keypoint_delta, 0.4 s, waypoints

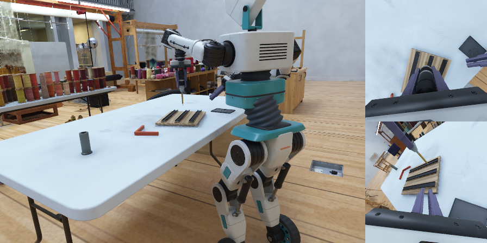R 183 295 1655, -75 54 -39, 12 68 72, 13. L -16 205 1643, 1 100 0, 98 -1 19, 37. Base. Camera 409, -1 26 96, 100 5 0

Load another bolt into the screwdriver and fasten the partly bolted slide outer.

R504466505517546530550546508 L452514512472500488524500516 B500500500
